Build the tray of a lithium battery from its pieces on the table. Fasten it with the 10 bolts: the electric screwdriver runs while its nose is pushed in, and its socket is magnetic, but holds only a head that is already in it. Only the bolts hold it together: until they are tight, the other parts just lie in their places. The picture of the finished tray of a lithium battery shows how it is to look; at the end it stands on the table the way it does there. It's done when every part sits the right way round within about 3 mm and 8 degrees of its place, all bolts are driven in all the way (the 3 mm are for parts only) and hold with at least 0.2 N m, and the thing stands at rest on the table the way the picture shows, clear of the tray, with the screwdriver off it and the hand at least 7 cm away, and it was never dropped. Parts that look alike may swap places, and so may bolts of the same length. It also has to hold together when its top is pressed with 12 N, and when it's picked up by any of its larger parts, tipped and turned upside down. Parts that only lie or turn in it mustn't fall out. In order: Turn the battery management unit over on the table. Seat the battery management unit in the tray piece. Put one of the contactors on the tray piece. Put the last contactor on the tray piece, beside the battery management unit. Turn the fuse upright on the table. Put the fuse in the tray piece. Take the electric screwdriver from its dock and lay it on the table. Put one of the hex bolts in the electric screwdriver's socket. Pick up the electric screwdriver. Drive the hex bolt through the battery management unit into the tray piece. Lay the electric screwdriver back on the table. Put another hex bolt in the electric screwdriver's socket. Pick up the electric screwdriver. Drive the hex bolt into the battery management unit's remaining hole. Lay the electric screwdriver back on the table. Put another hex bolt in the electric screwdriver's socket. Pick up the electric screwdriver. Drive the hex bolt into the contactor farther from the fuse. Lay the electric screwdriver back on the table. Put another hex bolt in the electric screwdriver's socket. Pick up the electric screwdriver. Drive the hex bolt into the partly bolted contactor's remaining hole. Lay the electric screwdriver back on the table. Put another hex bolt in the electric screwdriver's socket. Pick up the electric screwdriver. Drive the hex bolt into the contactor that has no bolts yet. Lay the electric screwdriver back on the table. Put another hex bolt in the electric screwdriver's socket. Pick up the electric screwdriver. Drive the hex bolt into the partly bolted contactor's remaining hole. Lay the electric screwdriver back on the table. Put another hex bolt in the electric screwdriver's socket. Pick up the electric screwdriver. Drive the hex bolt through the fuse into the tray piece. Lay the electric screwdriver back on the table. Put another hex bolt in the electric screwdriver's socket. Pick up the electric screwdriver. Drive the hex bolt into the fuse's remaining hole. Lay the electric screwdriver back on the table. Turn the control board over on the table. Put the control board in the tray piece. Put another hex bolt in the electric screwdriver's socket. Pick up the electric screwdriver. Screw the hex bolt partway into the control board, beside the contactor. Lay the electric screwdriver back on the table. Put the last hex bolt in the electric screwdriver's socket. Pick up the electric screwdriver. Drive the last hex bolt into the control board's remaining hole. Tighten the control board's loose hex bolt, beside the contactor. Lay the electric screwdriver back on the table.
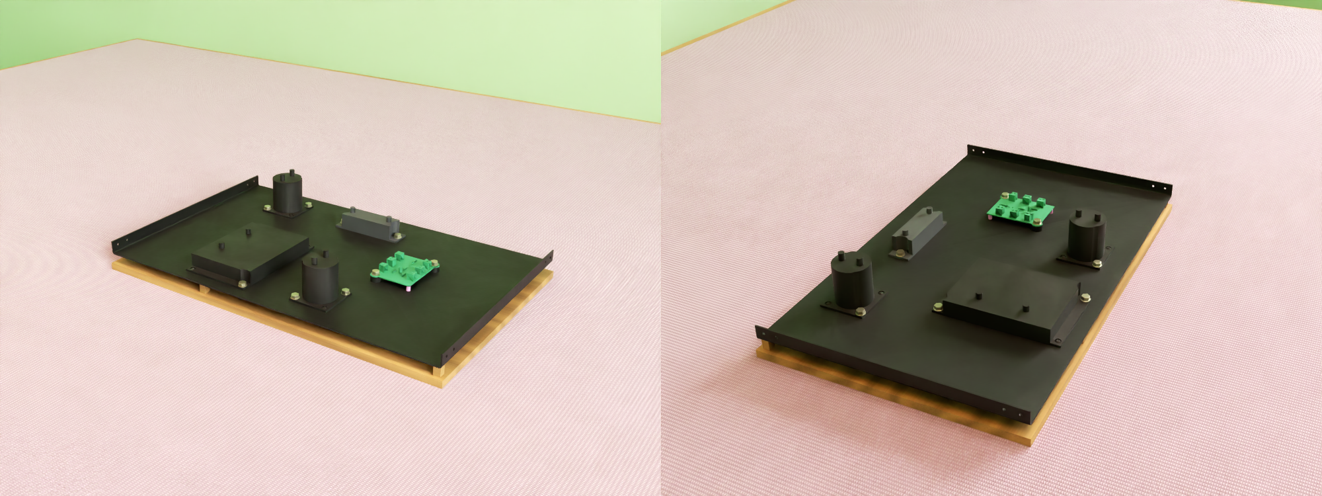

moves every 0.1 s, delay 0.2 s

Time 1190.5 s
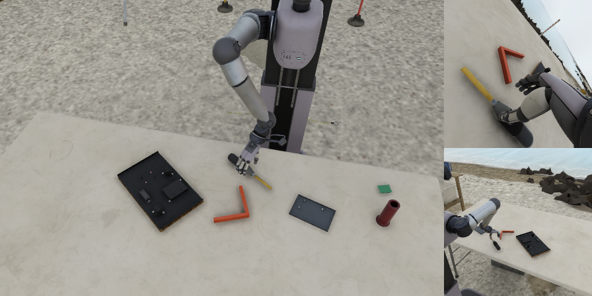C549 R528766447499600501431500428060t512503605i518575605m504576605r489576602e508660479

B512510501
hold
hold
hold
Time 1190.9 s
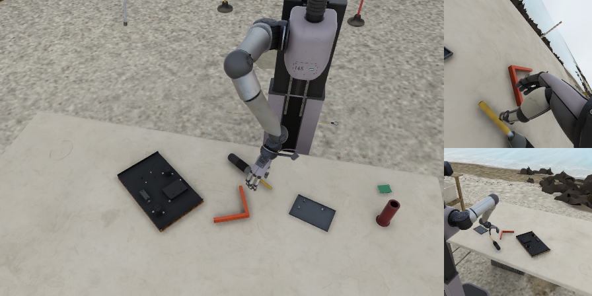C549 R533766436499600501431500427060t512503605i518575605m504576605r489576602e512659471

hold
hold
hold
hold
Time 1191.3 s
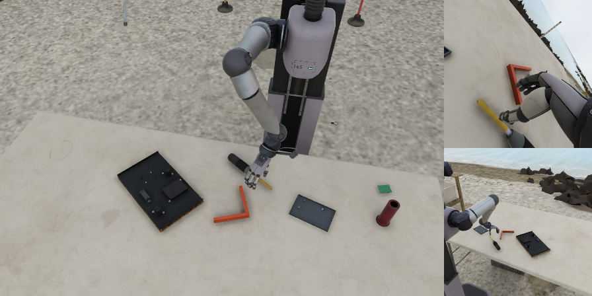C549 R533766437499600501431500427060t512503605i518575605m504576605r489576602e512660471

hold
hold
hold
hold
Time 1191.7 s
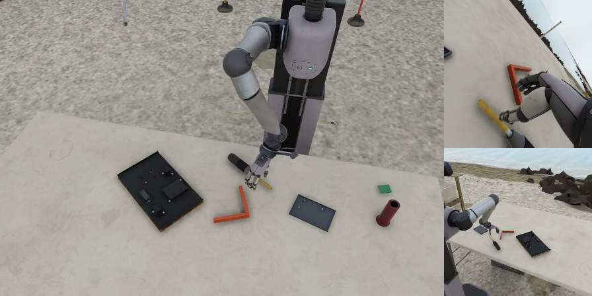C549 R533766437499600501431500427060t512503605i518575605m504576605r489576602e512660471

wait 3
Rt500498500i499502500m500496499r500499500
Rt500494500i498507500m500481492r500486497
Rt500490500i496511500m501465474r501466483
Rt500489499i496511499m501467463r502460463
Rt500492499m502481470r502474459
Rr501490473
